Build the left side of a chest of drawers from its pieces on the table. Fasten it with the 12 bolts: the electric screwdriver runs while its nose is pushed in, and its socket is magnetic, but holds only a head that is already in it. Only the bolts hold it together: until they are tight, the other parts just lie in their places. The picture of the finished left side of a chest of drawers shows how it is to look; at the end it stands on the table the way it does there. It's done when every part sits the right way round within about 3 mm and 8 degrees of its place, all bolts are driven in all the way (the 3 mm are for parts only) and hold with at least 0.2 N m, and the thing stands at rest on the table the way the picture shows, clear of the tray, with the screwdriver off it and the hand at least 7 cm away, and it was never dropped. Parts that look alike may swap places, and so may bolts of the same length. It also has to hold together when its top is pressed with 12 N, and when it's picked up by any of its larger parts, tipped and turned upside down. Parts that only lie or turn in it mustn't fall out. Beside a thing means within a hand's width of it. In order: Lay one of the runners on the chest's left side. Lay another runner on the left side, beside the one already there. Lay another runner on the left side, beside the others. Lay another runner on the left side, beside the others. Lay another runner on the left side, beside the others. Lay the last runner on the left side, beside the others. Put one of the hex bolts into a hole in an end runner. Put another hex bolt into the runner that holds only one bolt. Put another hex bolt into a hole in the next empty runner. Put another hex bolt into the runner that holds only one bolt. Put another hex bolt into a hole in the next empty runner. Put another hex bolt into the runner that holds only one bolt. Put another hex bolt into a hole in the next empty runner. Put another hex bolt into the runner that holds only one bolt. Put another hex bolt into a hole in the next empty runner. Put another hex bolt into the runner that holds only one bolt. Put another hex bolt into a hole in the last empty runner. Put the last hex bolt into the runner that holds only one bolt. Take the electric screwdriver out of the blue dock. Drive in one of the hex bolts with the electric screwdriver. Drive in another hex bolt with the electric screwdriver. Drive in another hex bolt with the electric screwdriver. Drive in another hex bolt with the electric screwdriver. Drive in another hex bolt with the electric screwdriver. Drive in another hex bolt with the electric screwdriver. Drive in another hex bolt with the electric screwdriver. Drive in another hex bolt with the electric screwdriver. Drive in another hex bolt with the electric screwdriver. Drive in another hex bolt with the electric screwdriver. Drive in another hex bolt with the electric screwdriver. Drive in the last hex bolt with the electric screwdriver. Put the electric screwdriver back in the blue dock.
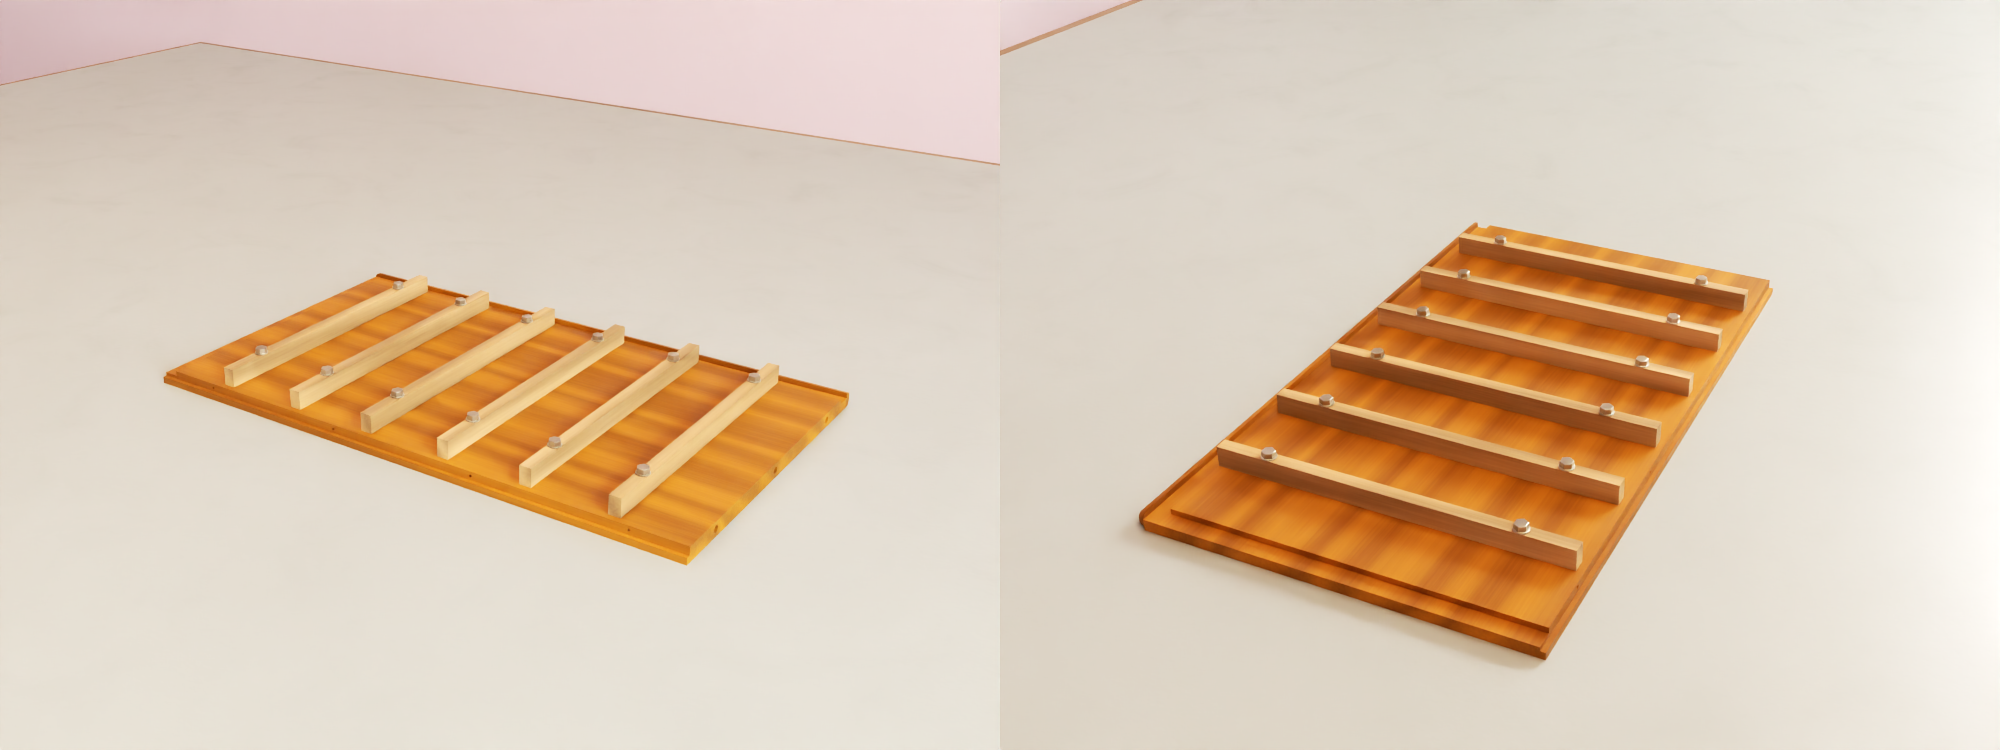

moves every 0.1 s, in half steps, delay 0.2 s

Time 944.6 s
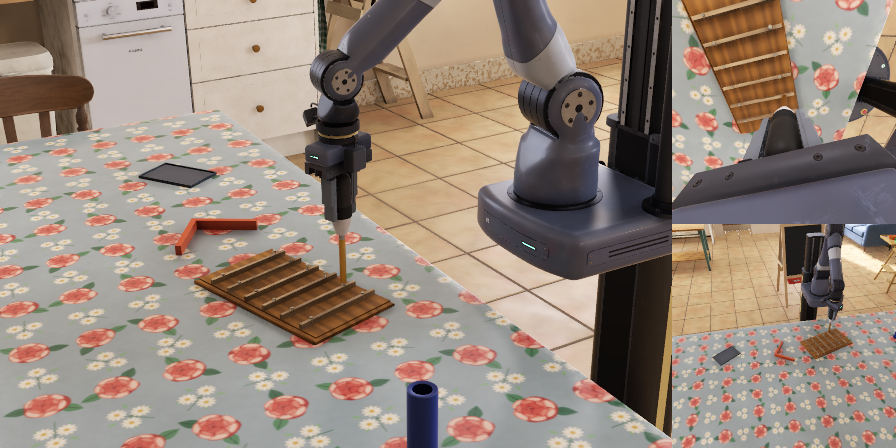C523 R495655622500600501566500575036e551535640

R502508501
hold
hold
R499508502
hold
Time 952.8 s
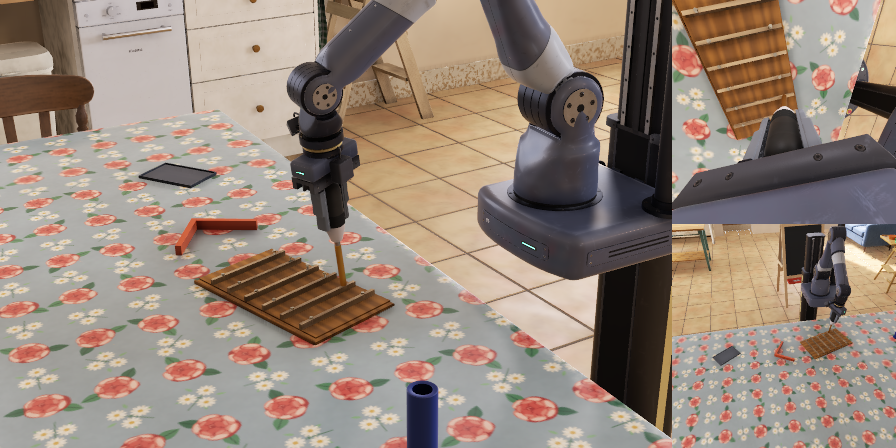C523 R492657618510599513565483574036e543541634

R487514486513500489500
R487514486513500491500
R487514486511500490500
R487514486511500490500
R489514489510500492500
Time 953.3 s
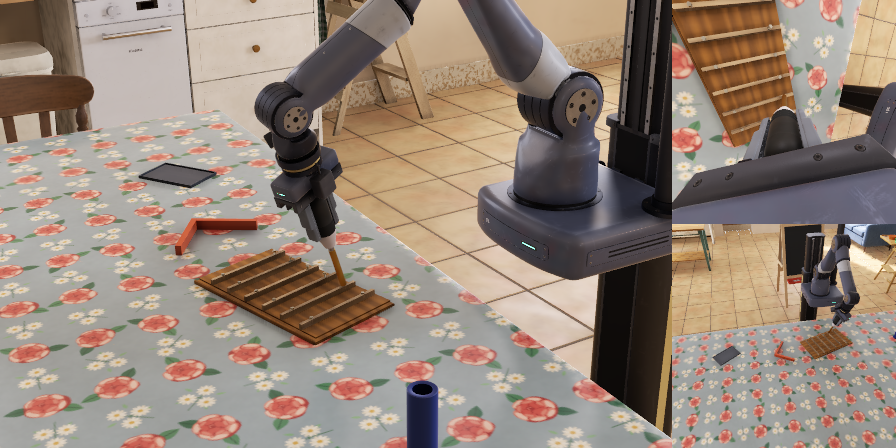C523 R488658614523593527562465570036e534550627

R494510492505500495500
R497504497
R498494499
R498484501495500505500
R498478514491504510500
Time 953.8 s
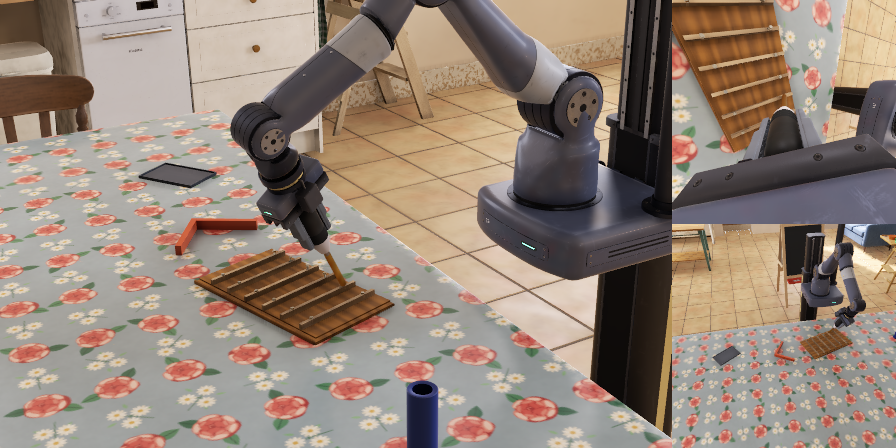C523 R486659611531588536559453566036e528557622

R501474529486510515500
R502476540482514520500
R503478542482516522500
R505480543480516522500
R505482543480514522500
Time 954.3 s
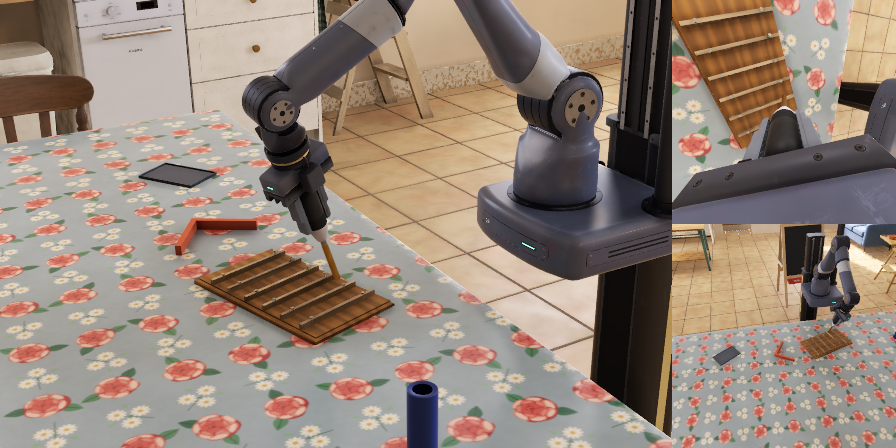C523 R485654616522594525568467566036e534548629

R507484545482514522500
R508488541482514520500
R506492531486512515500
R505496520491508510500
R502500509
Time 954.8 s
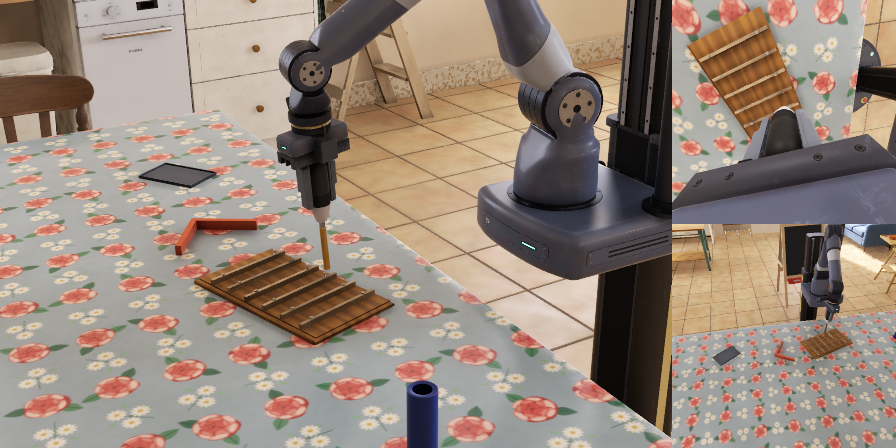C523 R487651628503600505581494559035e547537642

R501500504
R501498502500500500500
hold
hold
hold
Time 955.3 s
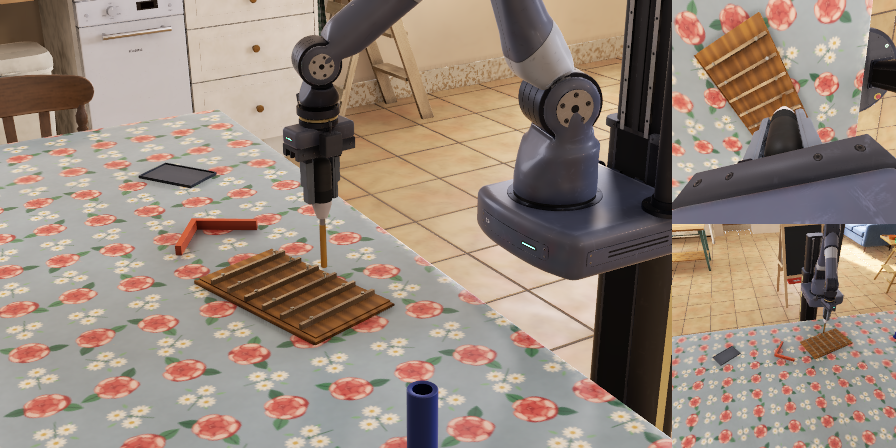C523 R487651631499600501583500556036e549536644

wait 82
R500498500
R500500500
R501504498
R502506499
R502504501
R502502501
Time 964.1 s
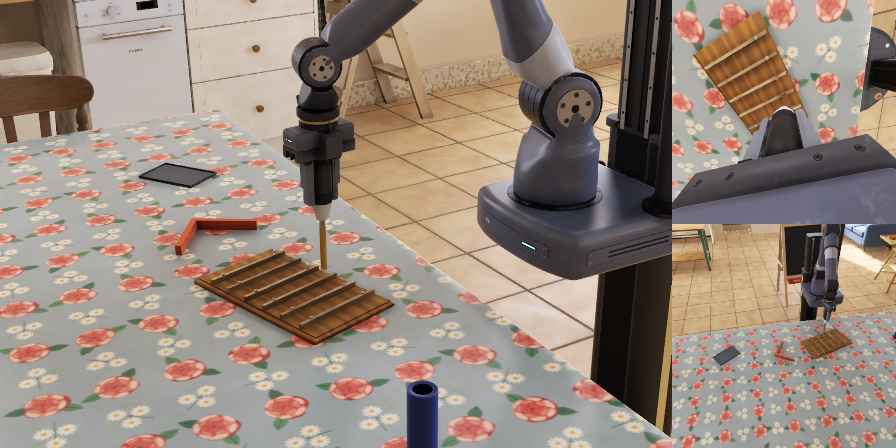C523 R487652630499600501583500556036e549536644

R502502501
hold
hold
R499500502
hold
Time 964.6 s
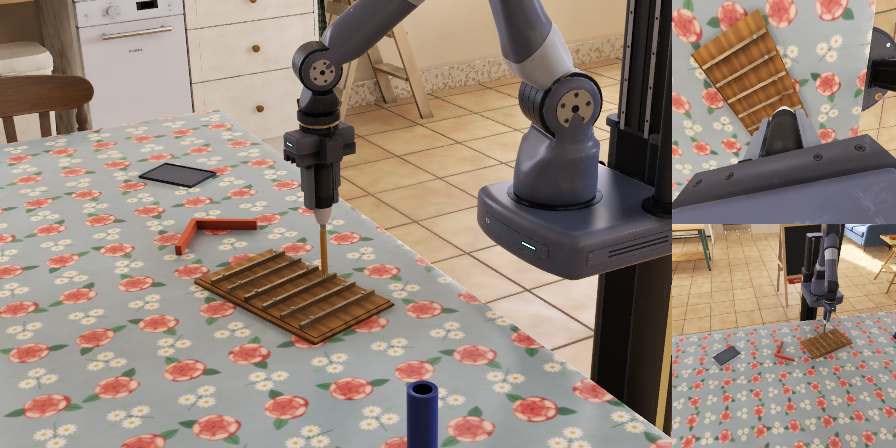C523 R487653630499600501583500556036e548536644

R502500501
R502500501
hold
R501500502
hold
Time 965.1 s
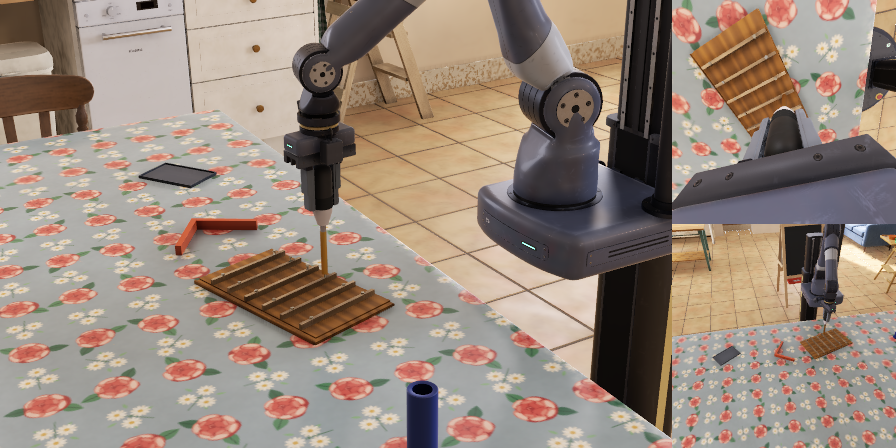C523 R487654630499600501583500556036e548537644

hold
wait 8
R501500502
R501504502
R500506500
R500508500
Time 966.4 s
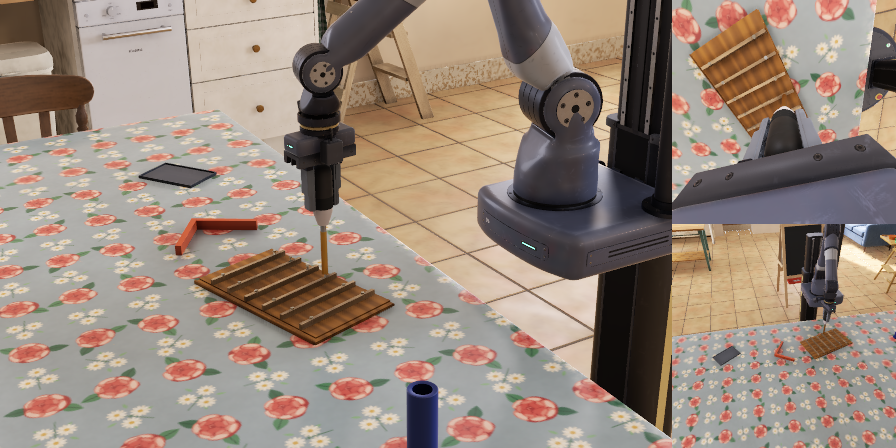C523 R488654630499600501583500556036e547537644

hold
R501506502
R501508502
hold
R500508500
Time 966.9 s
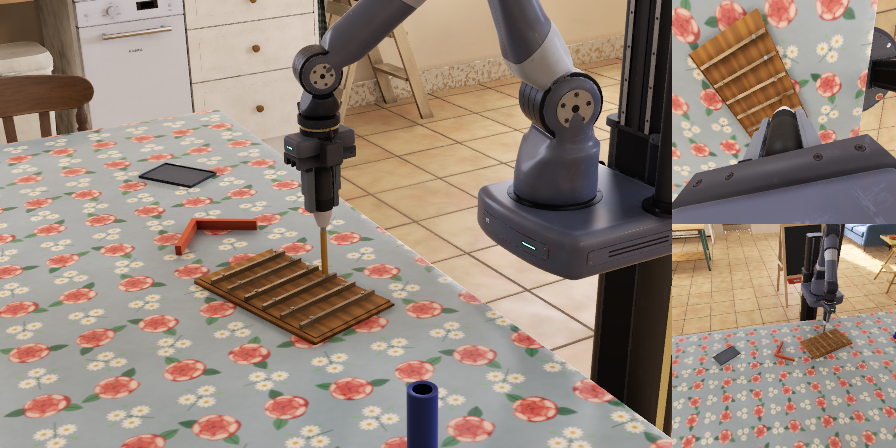C523 R488654630499600501583500556036e547537644

hold
R502508501
hold
R502508501
hold
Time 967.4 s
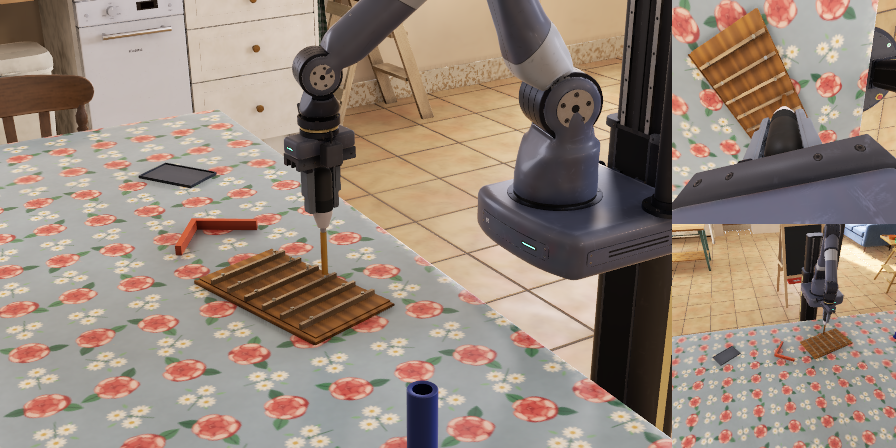C523 R488655630499600501583500556036e547537643

R500510500
hold
hold
hold
hold
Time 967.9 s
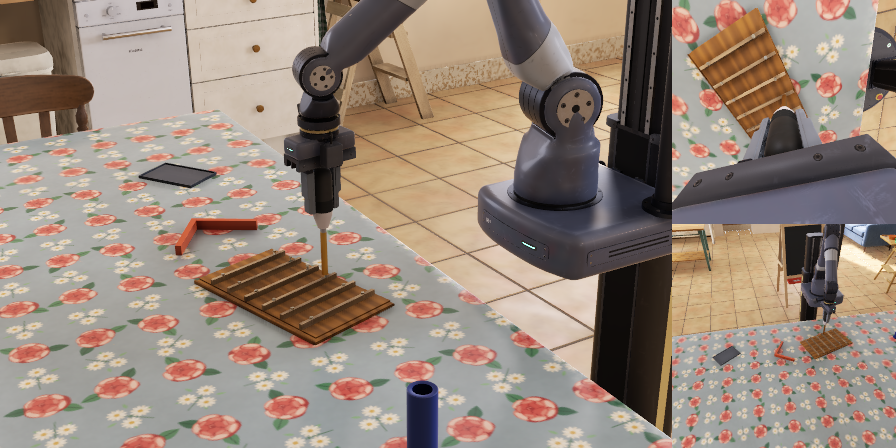C523 R487655630499600501583500556036e546537643

hold
hold
R501510502
R501516502
R502520501
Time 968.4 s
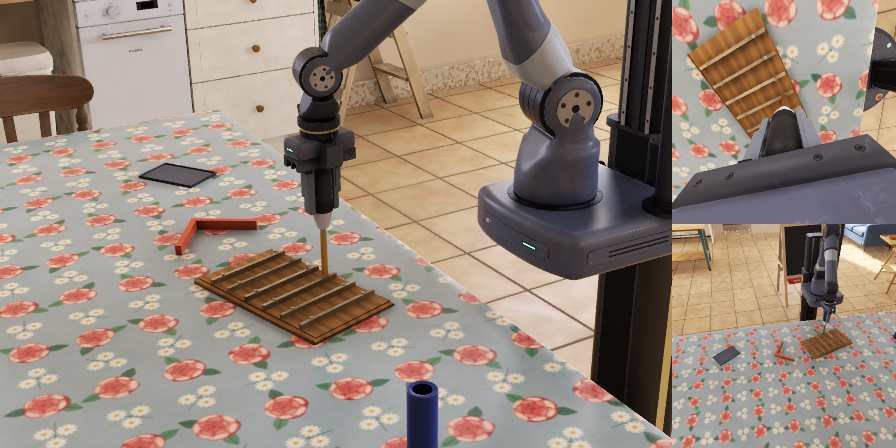C523 R487655630499600501583500556036e546537643

R502524501
hold
hold
R502526501
hold
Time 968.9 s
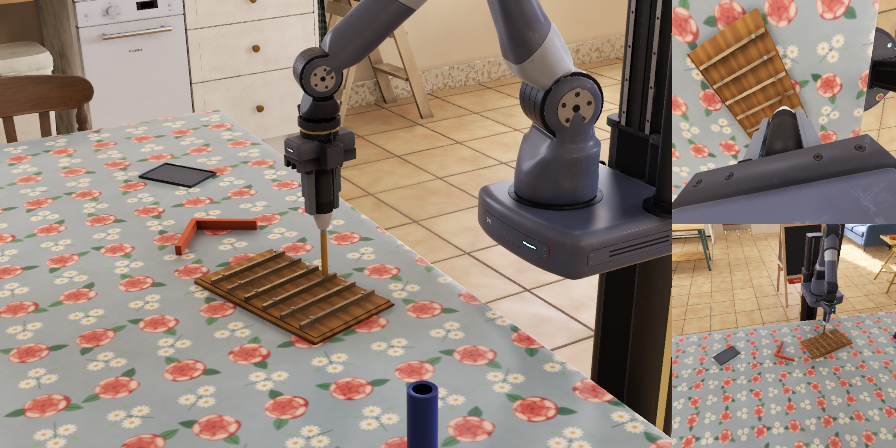C523 R488655630499600501583500556036e546537643

hold
hold
hold
hold
hold
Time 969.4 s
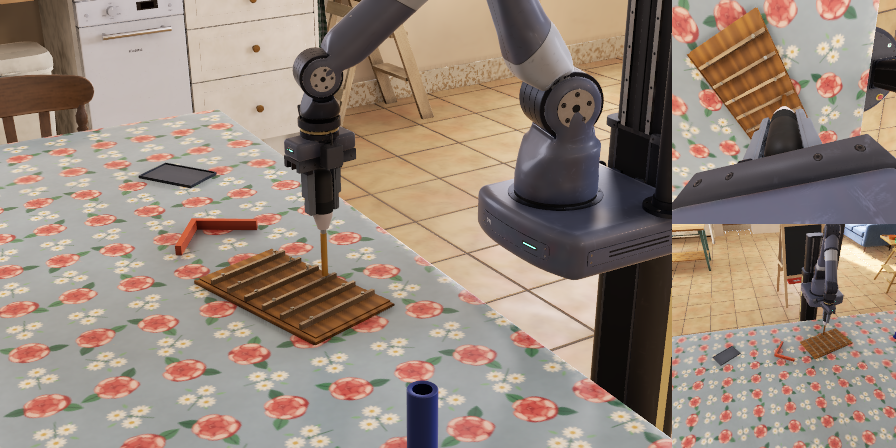C523 R488656630499600501583500556036e546537643

R502526501
hold
hold
hold
hold
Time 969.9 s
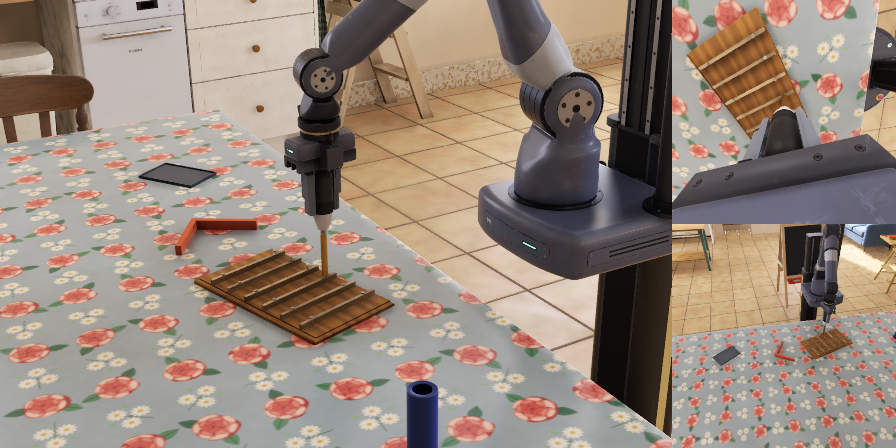C523 R488656630499600501583500556036e546537643

R501526502
hold
hold
R502526501
hold
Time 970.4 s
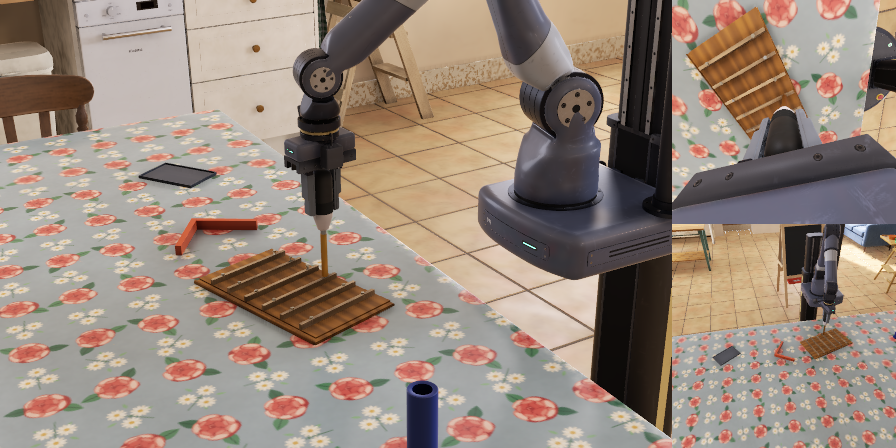C523 R488656631499600501583500556036e546538643

hold
hold
hold
R502526501
hold
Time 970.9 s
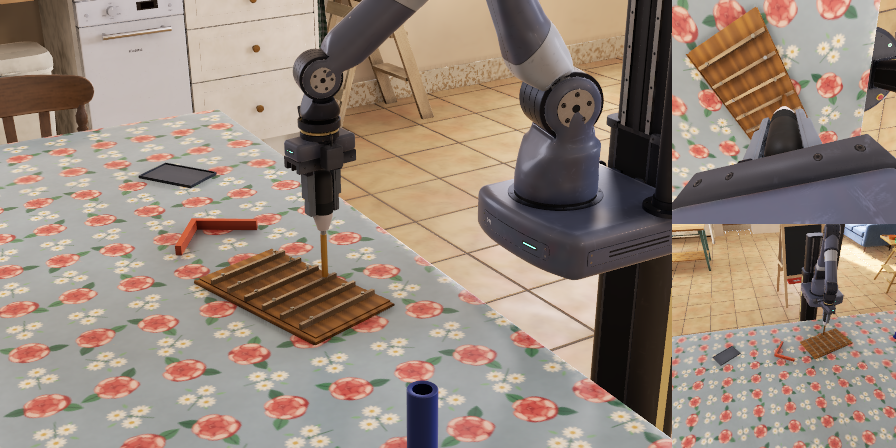C523 R488656630499600501583500556036e546538643

hold
hold
R502526501
hold
hold
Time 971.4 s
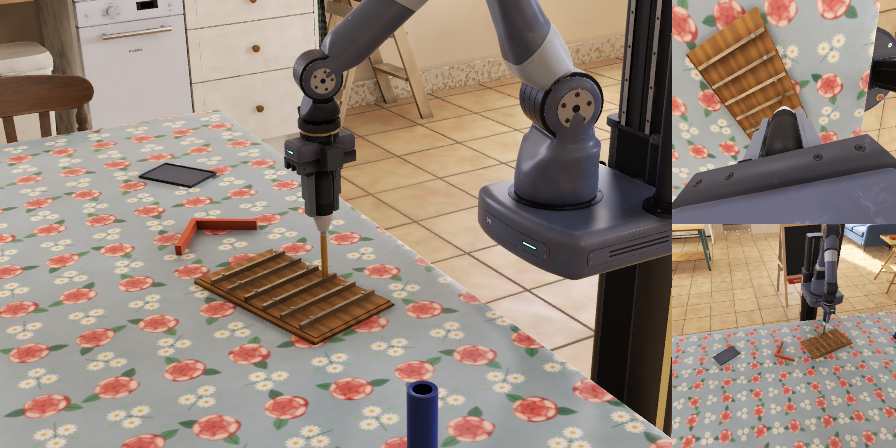C523 R488656630499600501583500556036e546538643

hold
R502526501
hold
hold
R501526502
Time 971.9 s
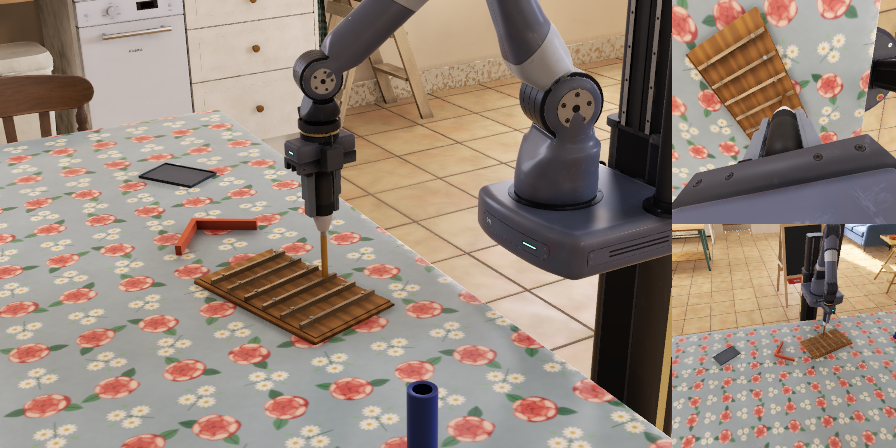C523 R488656630499600501583500556036e545538643

hold
hold
hold
hold
hold
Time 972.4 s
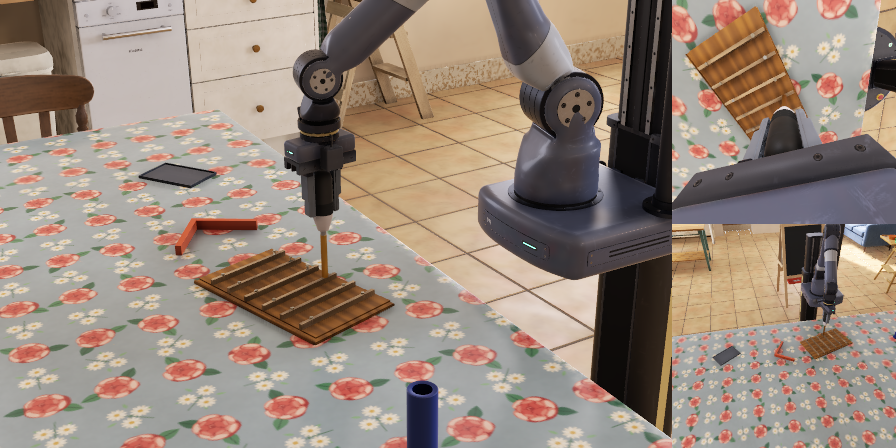C523 R488656631499600501583500556036e545538643

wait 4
R502518501
R502510501
R502508501
hold
hold
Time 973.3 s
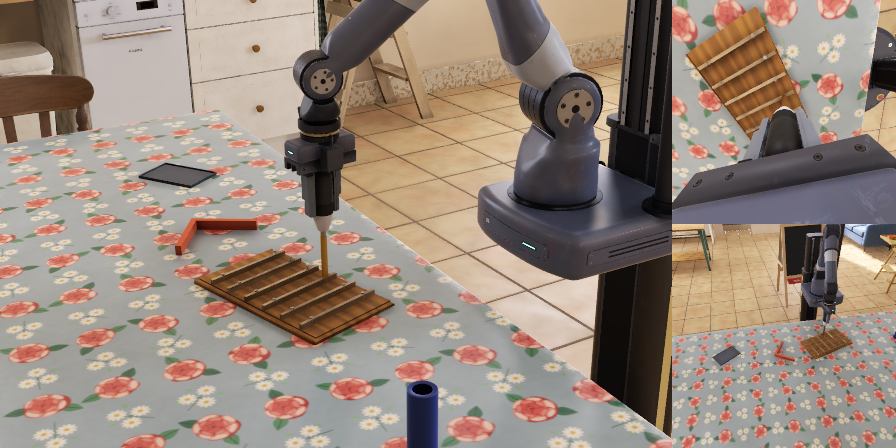C523 R488656630499600501583500556036e546538643

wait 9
R500508500
R498508499501500496500
R493506496504500493500
R489506493507500489500
R486508490509500488500
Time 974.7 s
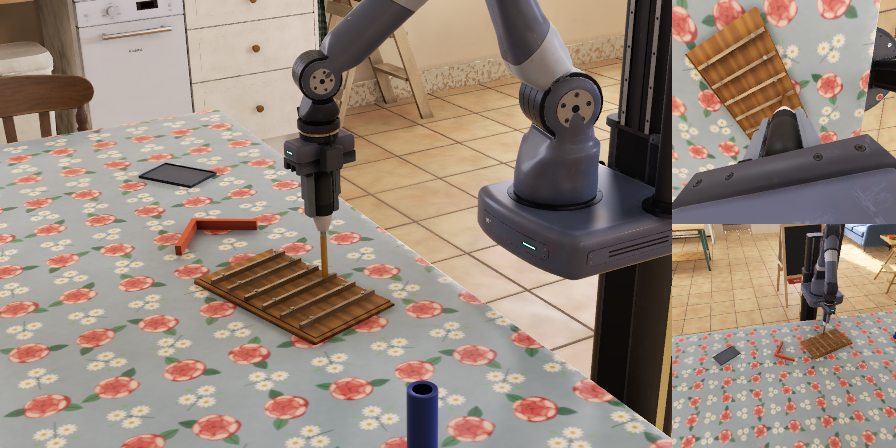C523 R487656630500600501583499556036e545538643

R485510488510500486500
R485510488510500486500
R484510490510500486500
R484512490510500486500
R484514490510500486500
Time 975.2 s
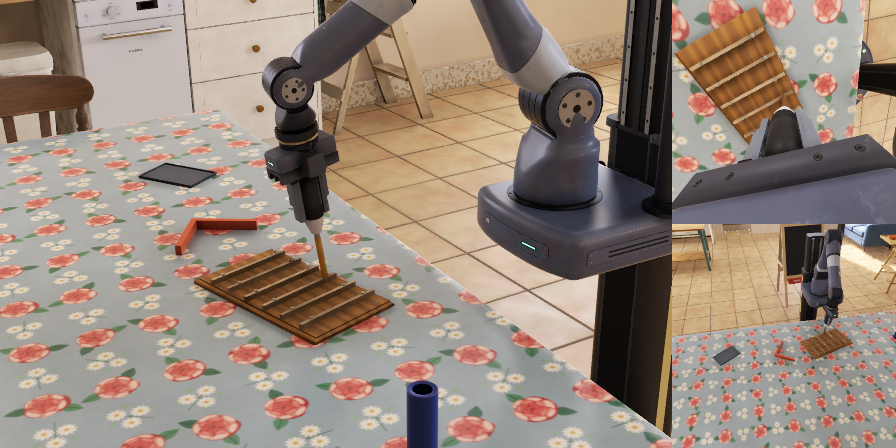C523 R483657627515598511581481555036e535545638

R484514490509500488500
R484514490509500488500
R484514490509500488500
R486514490509498490500
R488514491506498491500
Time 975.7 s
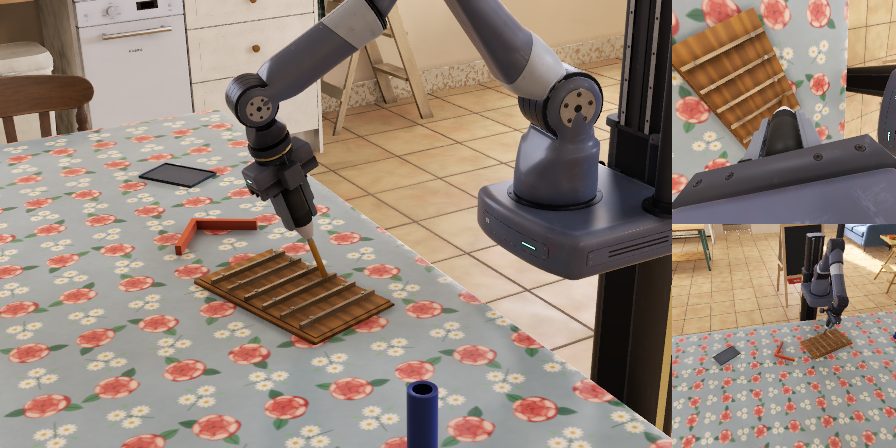C523 R479658625529594520578465552036e527553633

R491512494503500495500
R495506497
R496494499
R498484501496500507500
R501478513493498513500
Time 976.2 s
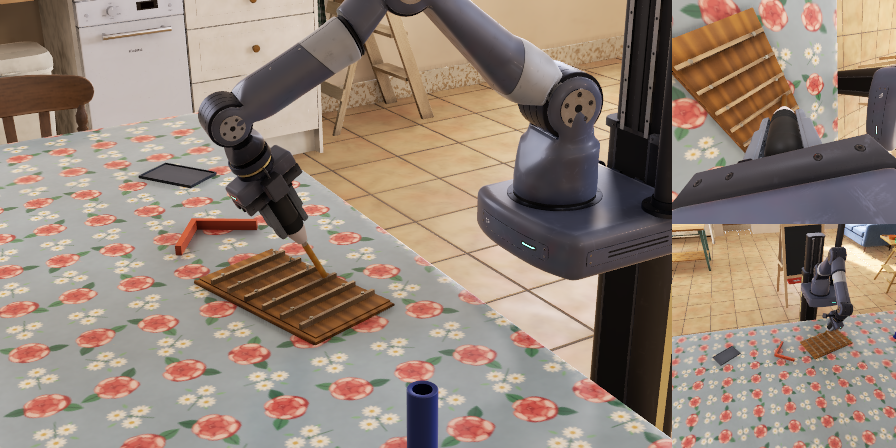C523 R476659622538588527573453549036e521562630

R507472522488498515500
R510474534484498521500
R510478540481498524500
R512480540481496526500
R512482540481496526500
